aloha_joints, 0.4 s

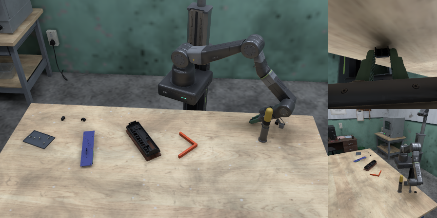R joints -87 73 56 2 95 2, 144 484 20, -8 -70 -71, 99 -11 0, 24. Torso joints 459. Base. Camera 1696 739 1344, -68 -37 -64, -46 89 -2
[-1.515, 1.283, 0.975, 0.033, 1.657, 0.038, 0.21, 0.459, 0.000, 0.000, 0.000]

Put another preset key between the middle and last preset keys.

[-1.515, 1.247, 0.982, 0.034, 1.686, 0.040, 0.00, 0.459, 0.000, 0.000, 0.000]
